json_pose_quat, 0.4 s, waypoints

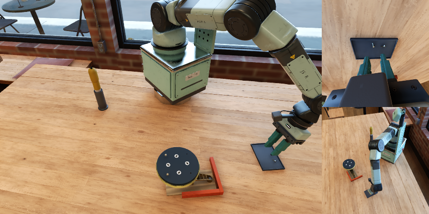R -61 510 50, 36 -11 -93, 30 95 0, 26. Camera 496 680 667, -39 -63 -67, -83 55 -4
{"arm": {"position": [-0.061, 0.510, 0.050], "rotation": [0.188, 0.149, 0.970, -0.030], "gripper": 0.026}}

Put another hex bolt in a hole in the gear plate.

{"arm": {"position": [-0.064, 0.511, 0.039], "rotation": [0.189, 0.142, 0.971, -0.027]}}
